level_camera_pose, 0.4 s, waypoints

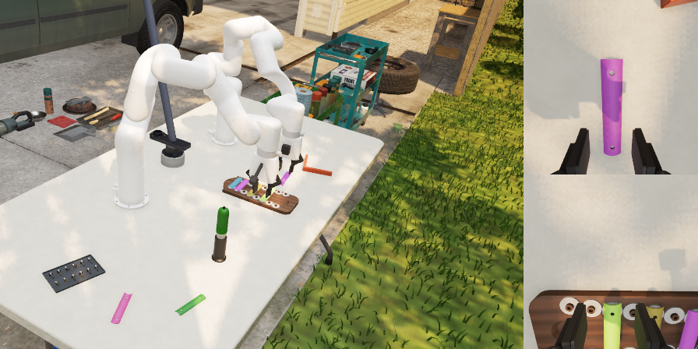R 116 925 1517, 1 100 0, -91 0 42, 45. L 219 946 1752, 0 100 0, 93 0 -36, 40. Camera 1010, 6 49 87, 99 -12 0
R529731629501600500409500542045 L555737688500600500593500464040

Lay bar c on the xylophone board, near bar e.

R538733648500600501410500543042 L561734703500600500593500464040
